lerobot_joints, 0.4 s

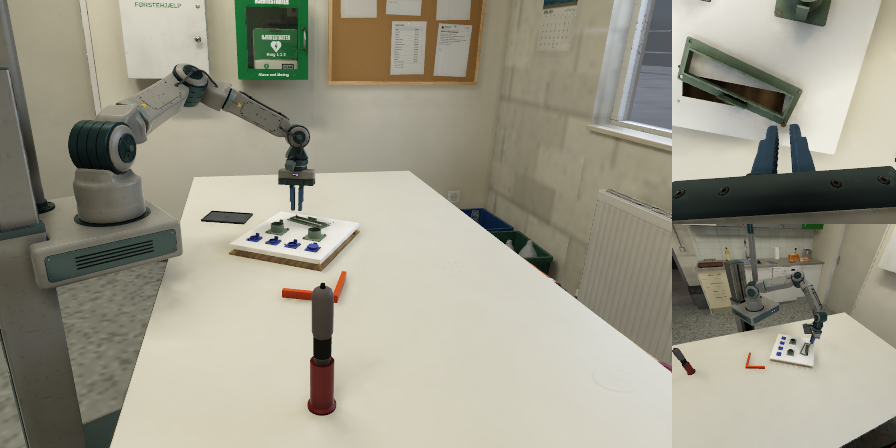R joints -40 71 -55 82 56 63 109, 634 72 65, -8 -8 -99, -71 71 0, 12. Torso joints 547. Base. Camera -253 -1186 569, 60 72 -34, 77 -64 2
{"j1.pos": -40.0, "j2.pos": 70.7, "j3.pos": -55.5, "j4.pos": 82.3, "j5.pos": 56.2, "j6.pos": 62.8, "j7.pos": 109.1, "grip.pos": 11, "t1.pos": 547.1, "forward.pos": 0.0, "left.pos": 0.0, "turn_left.pos": 0.0}

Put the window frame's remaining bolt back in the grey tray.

{"j1.pos": -39.8, "j2.pos": 72.8, "j3.pos": -55.3, "j4.pos": 80.2, "j5.pos": 55.4, "j6.pos": 63.4, "j7.pos": 110.9, "grip.pos": 11, "t1.pos": 547.1, "forward.pos": 0.0, "left.pos": 0.0, "turn_left.pos": 0.0}
